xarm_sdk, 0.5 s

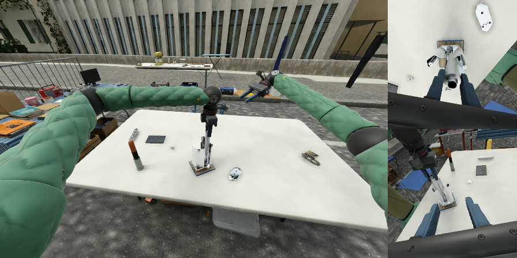R 932 -185 395, -37 78 -50, 91 42 0, 51. L 730 15 269, 1 1 -100, -96 -29 -1, 29. Base. Camera 155 11 683, 82 12 -56, 14 -99 0
right.set_servo_cartesian([932.4, -184.7, 395.0, -180.0, -59.9, 114.9])
right.set_gripper_position(394)
left.set_servo_cartesian([730.5, 14.5, 269.2, -179.4, 0.7, -73.2])
left.set_gripper_position(225)
base.move(0.0, 0.0, 0.0)

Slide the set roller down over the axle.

right.set_servo_cartesian([932.1, -184.7, 395.3, -180.0, -60.0, 115.0])
left.set_servo_cartesian([730.9, 16.8, 198.9, -180.1, 0.6, -73.2])
left.set_gripper_position(4)
